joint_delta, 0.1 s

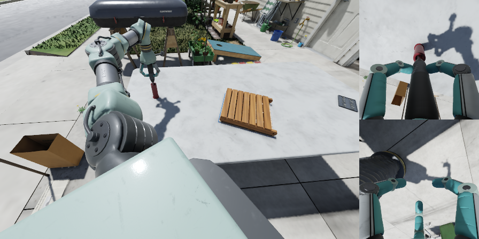R joints 120 59 -108 108 -111 114 -80, 443 -330 1032, -1 0 -100, 0 -100 0, 60, tips 0 -38 140, 33 19 140, -33 19 139. L joints 123 85 -121 54 -126 113 -134, 319 751 937, 0 0 -100, 43 -90 0, 28, tips 0 23 132, 18 -10 132, -19 -11 133. Torso joints 322. Base. Head 56 50. Camera 68 65 1352, 36 52 -77, 82 -57 0

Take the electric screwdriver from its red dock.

R500500500500500500500501i500500500m500500500 L558489511491414594446485t500484490i477512482m523512482 B500500500
